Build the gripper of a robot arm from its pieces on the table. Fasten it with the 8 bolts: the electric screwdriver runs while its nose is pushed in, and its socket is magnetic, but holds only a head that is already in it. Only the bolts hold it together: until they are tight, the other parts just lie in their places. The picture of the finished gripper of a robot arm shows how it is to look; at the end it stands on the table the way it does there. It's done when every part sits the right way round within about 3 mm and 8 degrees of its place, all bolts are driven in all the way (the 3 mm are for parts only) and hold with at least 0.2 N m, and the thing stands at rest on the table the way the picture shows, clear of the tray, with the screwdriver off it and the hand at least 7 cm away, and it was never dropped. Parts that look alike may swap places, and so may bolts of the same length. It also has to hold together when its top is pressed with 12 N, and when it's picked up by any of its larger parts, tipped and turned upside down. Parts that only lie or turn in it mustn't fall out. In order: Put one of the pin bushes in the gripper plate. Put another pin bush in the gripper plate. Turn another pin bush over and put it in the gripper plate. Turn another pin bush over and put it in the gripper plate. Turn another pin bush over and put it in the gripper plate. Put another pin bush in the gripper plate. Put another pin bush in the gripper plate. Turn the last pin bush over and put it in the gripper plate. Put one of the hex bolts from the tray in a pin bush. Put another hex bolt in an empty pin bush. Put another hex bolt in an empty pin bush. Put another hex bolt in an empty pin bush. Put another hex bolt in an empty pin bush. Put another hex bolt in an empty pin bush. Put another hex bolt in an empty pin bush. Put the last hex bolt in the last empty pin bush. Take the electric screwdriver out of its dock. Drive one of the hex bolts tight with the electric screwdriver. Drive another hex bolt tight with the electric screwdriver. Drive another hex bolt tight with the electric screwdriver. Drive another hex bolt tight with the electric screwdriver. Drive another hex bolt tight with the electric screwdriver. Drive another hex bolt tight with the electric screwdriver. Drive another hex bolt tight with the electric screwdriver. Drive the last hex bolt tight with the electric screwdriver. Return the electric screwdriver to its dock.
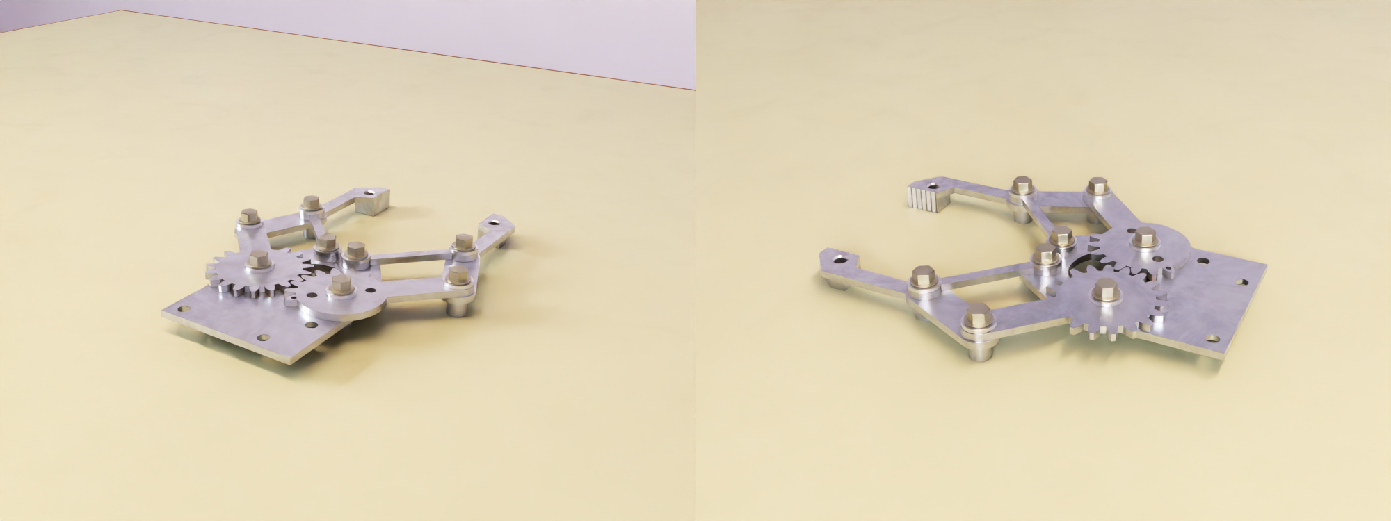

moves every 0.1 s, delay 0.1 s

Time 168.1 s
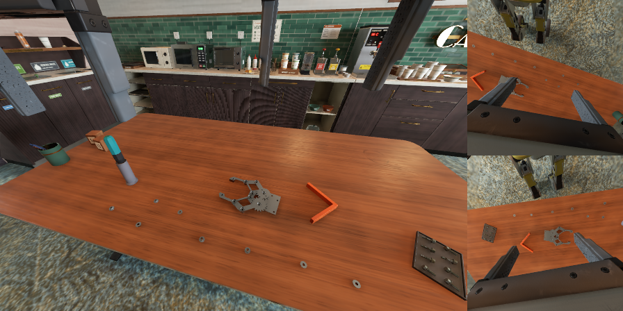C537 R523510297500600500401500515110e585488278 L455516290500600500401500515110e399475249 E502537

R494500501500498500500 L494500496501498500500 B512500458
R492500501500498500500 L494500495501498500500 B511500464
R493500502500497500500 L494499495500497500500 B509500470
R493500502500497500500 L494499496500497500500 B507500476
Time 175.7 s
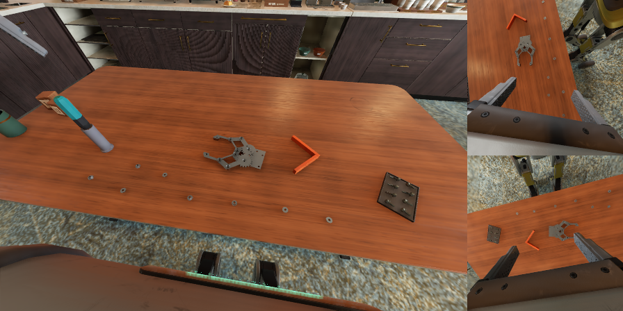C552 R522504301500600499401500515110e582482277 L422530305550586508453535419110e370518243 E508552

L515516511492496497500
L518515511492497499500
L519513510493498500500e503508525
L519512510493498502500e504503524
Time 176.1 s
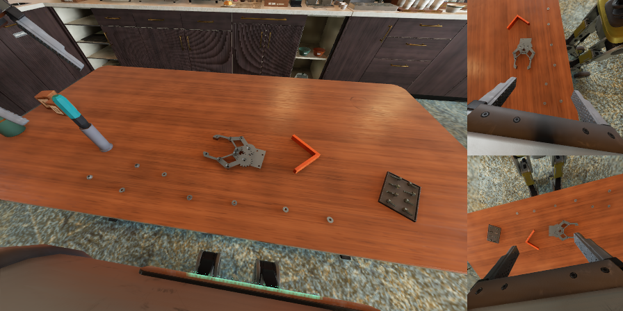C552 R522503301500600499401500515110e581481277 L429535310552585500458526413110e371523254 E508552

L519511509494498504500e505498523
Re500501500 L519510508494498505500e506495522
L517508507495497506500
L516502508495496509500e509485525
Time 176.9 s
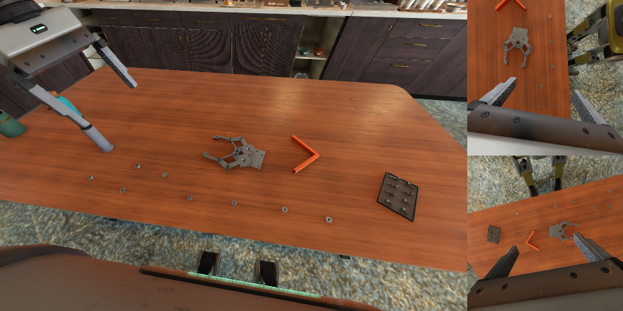C552 R522504301499600499401500515110e582482277 L441543316533594493463506407110e377517271 E508552

L502503504499494510500e507480507
L499502504500494510500e507483505
L498501504501494510500e507483504
L497500504501494509500e507484503
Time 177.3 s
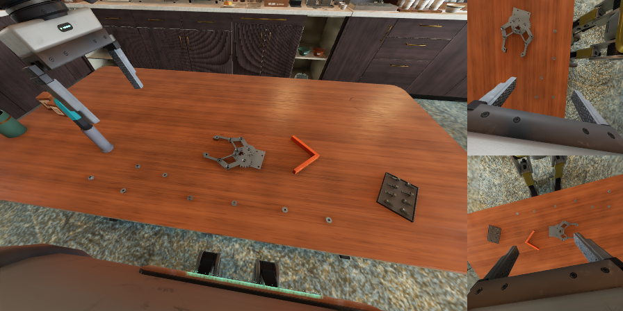C552 R522504301500600499401500515110e582482277 L442543318518598495471501404110e380508274 E508552

L495499504501494509500e506484501
L494499504501495508500e505485500
L494499503502495507500
L495499503502495506500e503489499
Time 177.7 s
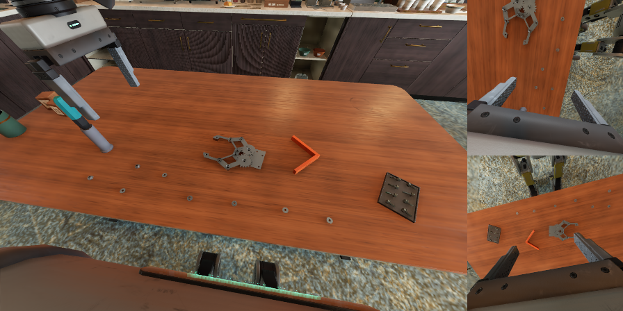C552 R522503301500600499401500515110e581482277 L440543320508600498478499402110e382502274 E508552

L495499502501496505500
L496498502501497504500e503491498
L497499501501497503500
L498499501
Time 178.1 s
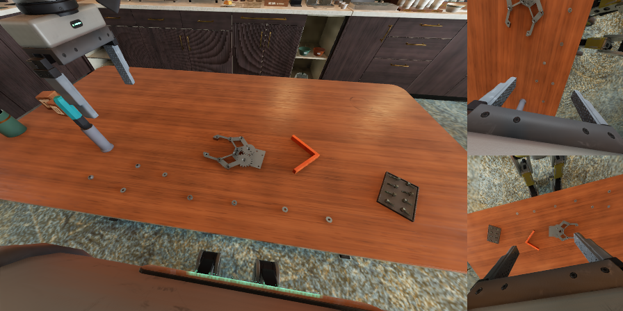C552 R522504301499600499401500515110e582482277 L438542321501600500484500401110e383498273 E508552

hold
L499500500
hold
hold
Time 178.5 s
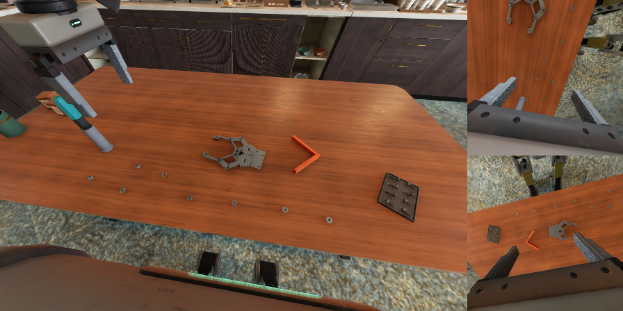C552 R522504301500600499401500515110e582482277 L437542321500600500485500401110e383498273 E508552

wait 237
L500502500500501500460
L500512500500504500460
L500524500500509500460
L500537499500515500460
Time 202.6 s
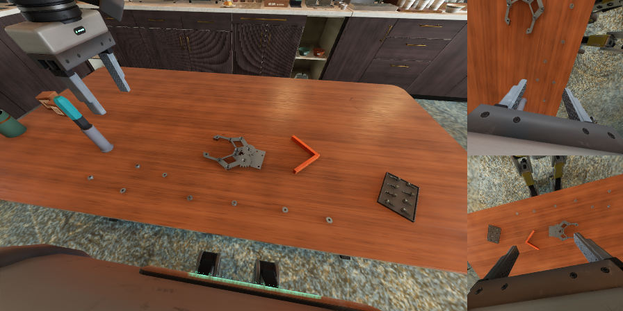C552 R522504301500600499401500515110e582482277 L437550321500600500475500403049e383501274 E508552

L500546499500519500460
L500551500500521500490
L500553502500522500500e497522506
L500554502500522500500
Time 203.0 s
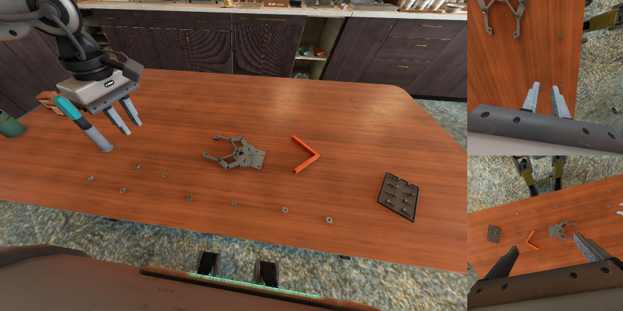C552 R522503301500600499401500515110e581482277 L437569321500600500449500414024e381509276 E508552

L500554502500522500500
L499553501501522500500e500521508
L498552500501521500500
L498550500500518500500
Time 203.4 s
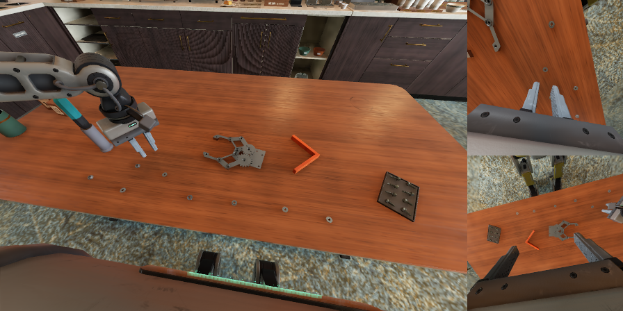C552 R522504301499600499401500515110e582482277 L437593321500600500424500435024e381518280 E508552

L500545500500515499500e504518508
Re500500499 L500534499500509499500
L500524499501504500500e502510505
L501516500
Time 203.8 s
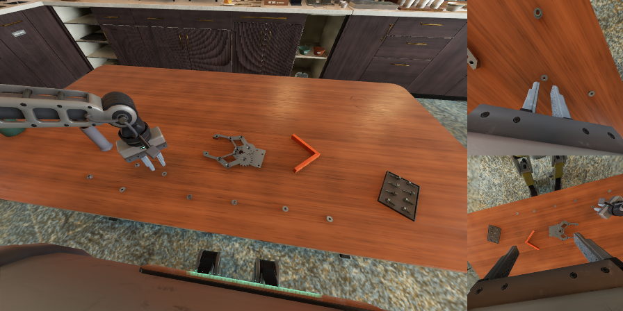C552 R522504301499600499401500515110e582482277 L437609321500600500415500448024e383524283 E508552

L501513500500500500500
L501507500
L500504499
L500502500
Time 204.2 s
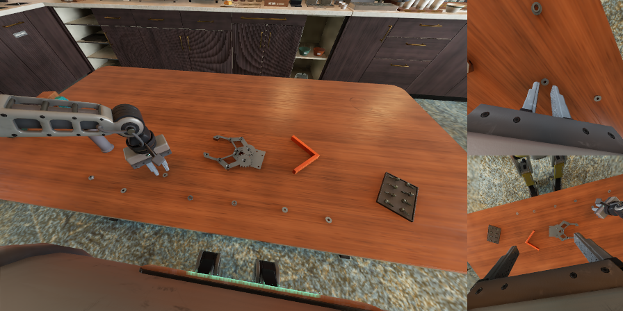C552 R522504301499600499401500515110e582482277 L437614321500600500415500448024e384526284 E508552

hold
hold
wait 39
L500501500500500500503
L501507500
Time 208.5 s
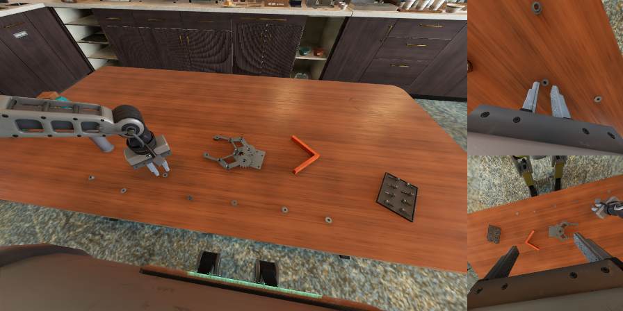C552 R522504301499600499401500515110e582482277 L437614321500600500415500448027e384526285 E508552

L501513500500500500496
L500513500
L500510500
L500506500
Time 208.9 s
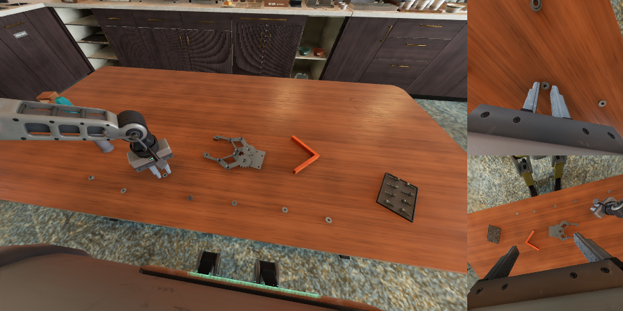C552 R522504301499600499401500515110e582482277 L437618321500600500415500448023e385528286 E508552

L500504499
L500503499
hold
hold
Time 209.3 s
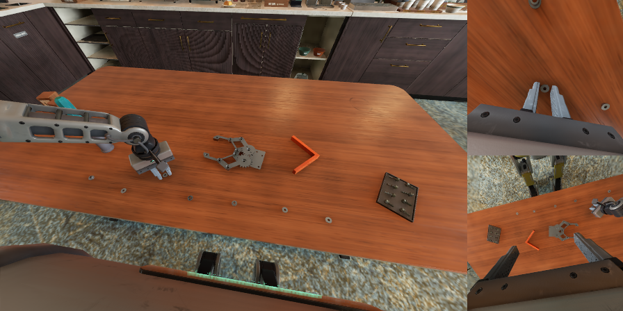C552 R522504301499600499401500515110e582482277 L437620321500600500415500448023e386528286 E508552

L500500500500500500477
hold
hold
hold
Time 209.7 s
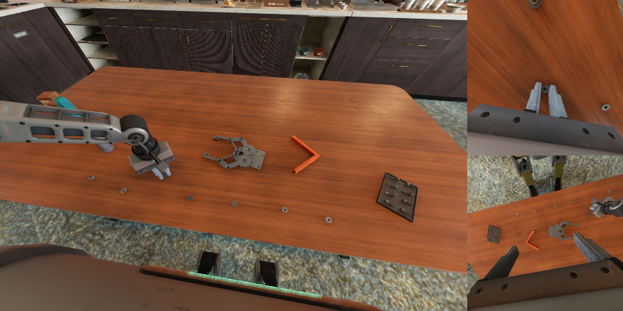C552 R522504301499600499401500515110e582482277 L437620321500600500415500448016e386528286 E508552

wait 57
L500494500
L501485500
L505473504500502500500
L510464508500505500500
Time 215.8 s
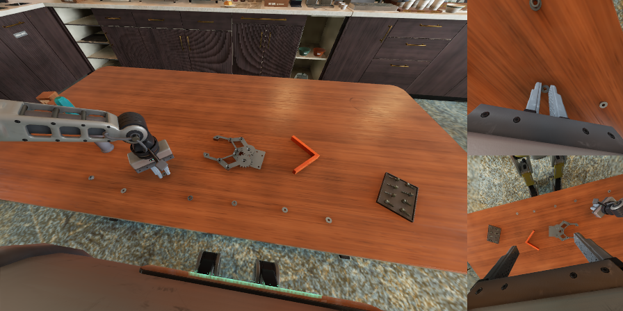C552 R522504301499600499401500515110e582482277 L438614321500600500414500449016e385526285 E508552

L521468515500509500500
L533481524500514500500e526488529
L540492530500517500500
L542497531500518500500
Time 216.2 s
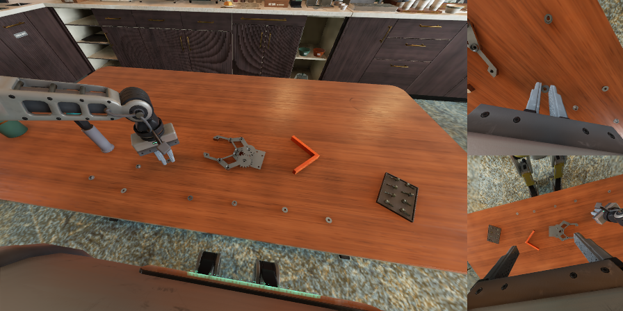C552 R522504301500600499401500515110e582482277 L449604329500600500407500463016e394521295 E508552

L542500531500519500500
L543500531500519500500
L543500531500518500500
L542501532501518500500
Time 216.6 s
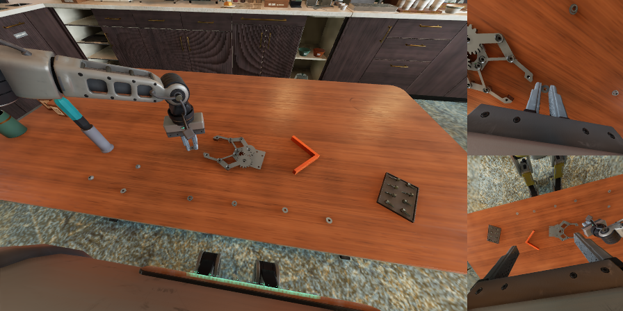C552 R522504301500600499401500515110e582482277 L468603342500600499400500490016e413523308 E508552

L542502532501518499500
L542502531501518499500
L540504530501517500500
L536508527501516500500
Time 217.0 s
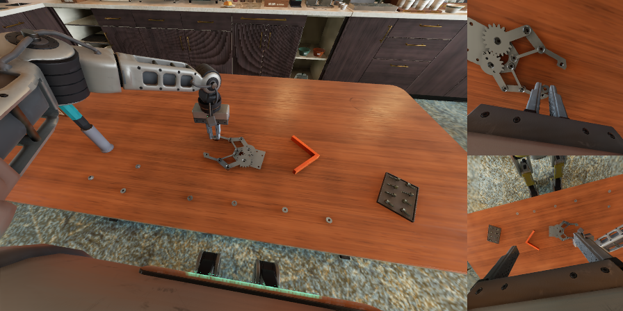C552 R522504301500600499401500515110e582482277 L486604356500600499402500518016e435528314 E508552

L526512519501512500500
L513515510501506500500
L504515504
L500512501
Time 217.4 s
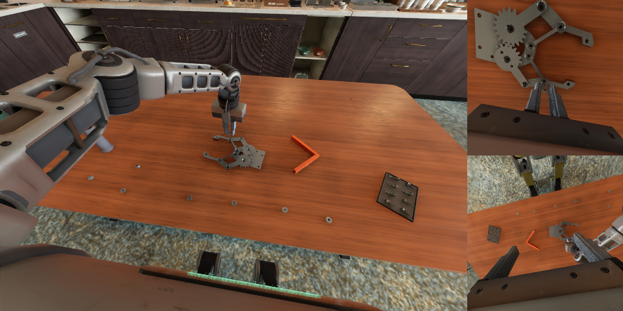C552 R522504301500600499401500515110e582482277 L496610362500600500405500532016e447534314 E508552

L499508500
L499506500
L500504500
hold
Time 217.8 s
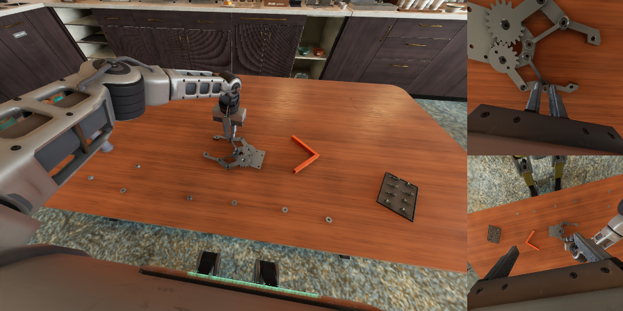C552 R522504301500600499401500515110e582482277 L496613362500600500405500531016e447536314 E508552

hold
hold
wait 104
L500503499
L500505499
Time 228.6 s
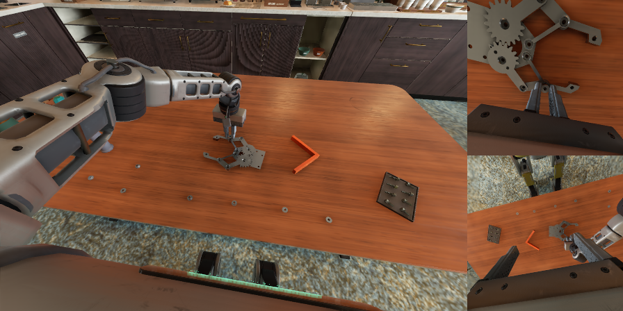C552 R522504301500600499401500515110e582482277 L496614362500600500405500531016e447536314 E508552

L500505499
L501503499
L501502499
L500502500
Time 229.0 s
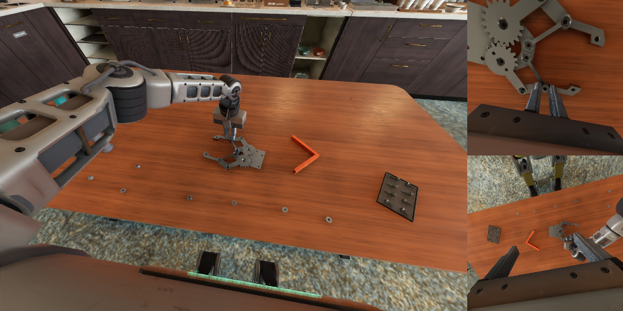C552 R522504301500600499401500515110e582482277 L496615362500600500405500531016e448537314 E508552

hold
hold
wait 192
L500502499
hold
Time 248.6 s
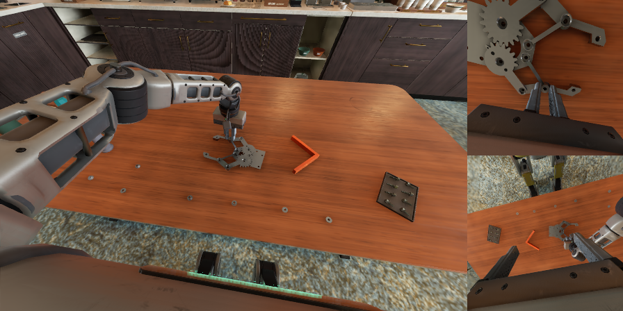C552 R522504301500600499401500515110e582482277 L496616362500600500405500531016e448537314 E508552

L500502499
L500502499499500500515
L500501499500501500507
hold
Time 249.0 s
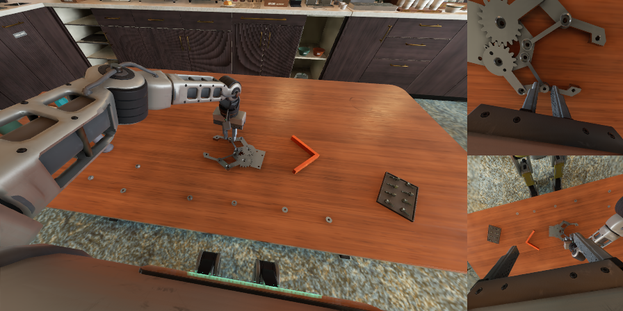C552 R522504301500600499401500515110e582482277 L496616362500600500405500532023e448537314 E508552

L499500501500500500500
L499497501
L500489500
L497480498500499500500
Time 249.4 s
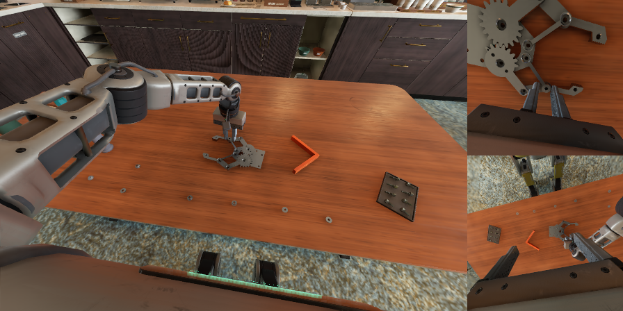C552 R522504301500600499401500515110e582482277 L496614362500600500405500532023e447536314 E508552

L489473493500498500500
L479473488500497500500e467475500
Re499500500 L468485480500496500500
L461496474500494500500e452486492
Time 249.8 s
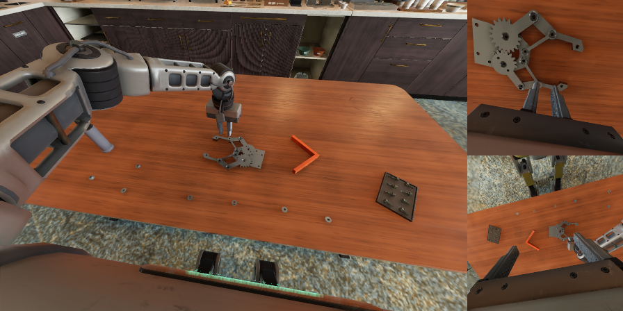C552 R522505301499600499401500515110e582482277 L485605355500600501404500527023e433528314 E508552

Re498502499 L457502472499494500500
L457501473499494500500e454490485
L456503472499494500500
L456500474500494500500
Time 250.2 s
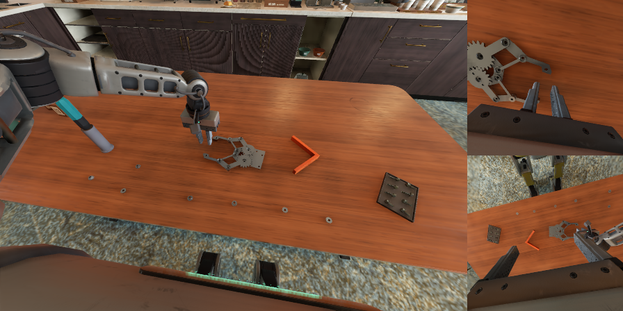C552 R522505301499600499401500515110e582482277 L469605345501600501402501519023e412524307 E508552

L455501472499494501500
L456499472499493500500
L456499472500493500500
L455500473500494500500
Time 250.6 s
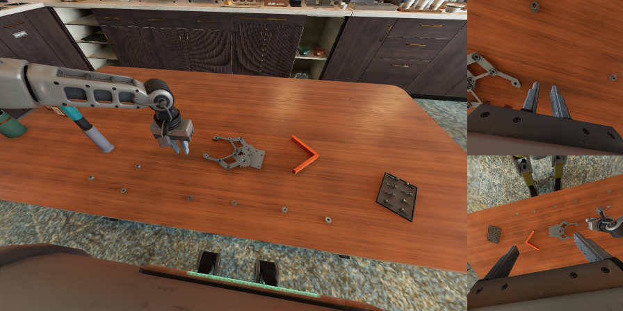C552 R522505301499600499401500515110e582482277 L449605333501600501400501509023e393523295 E508552

L455500474499494500500
L456500474499494501500
L457500472500494501500
L458501470500494500500
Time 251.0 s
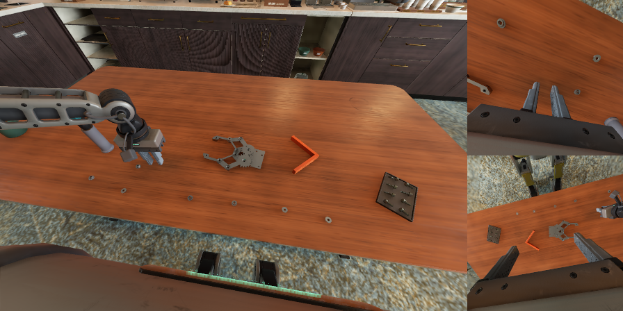C552 R522505301499600499401500515110e582482277 L429605321500600501400500500023e379525276 E508552

L457501470499494500500
L458503473499494501500
L463505476500495501500e488513453
L470509480500496500500
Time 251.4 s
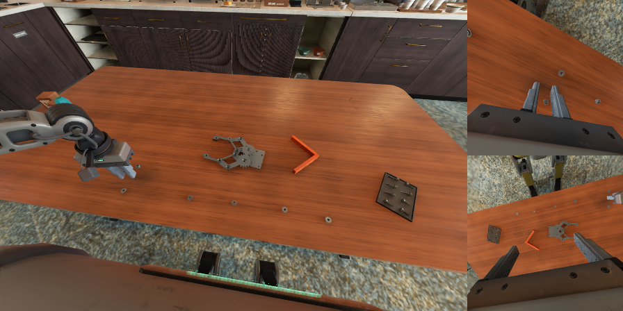C552 R522504301500600499401500515110e582482277 L410606308500600500400500491023e371528254 E508552

L481513488
L491515495
L497513498499499501500
L499509499
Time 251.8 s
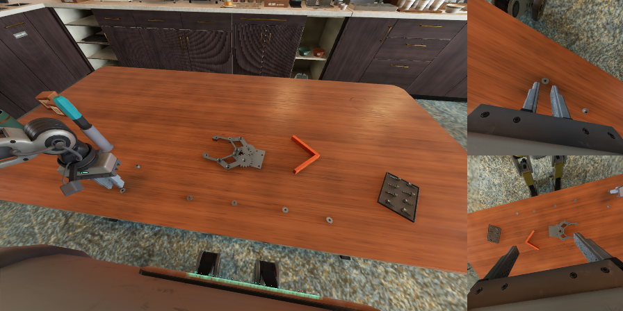C552 R522503301500600499401500515110e581482277 L406611306500600500401500489023e370529249 E508552

L500506500
L500504500
L500502500
hold
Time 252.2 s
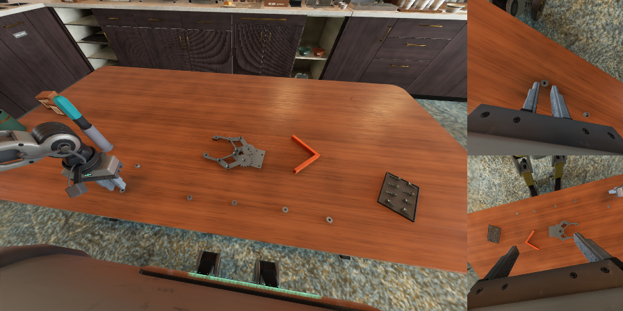C552 R522503301500600499401500515110e581482277 L406613306500600500401500489023e370529250 E508552

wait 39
L500501500
L501506500
L501512500
L501513500
L500510500
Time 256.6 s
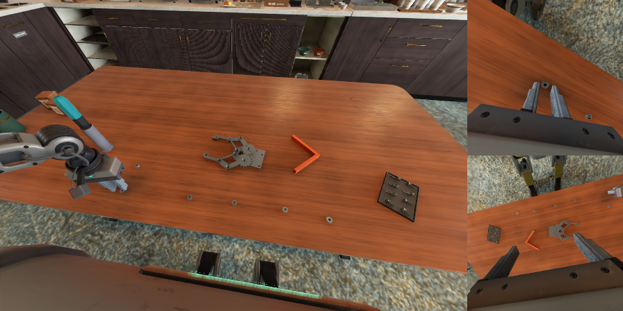C552 R522503301500600499401500515110e581482277 L407616306500600500401500489023e370529253 E508552

L500506500
L500504500
hold
L500501500
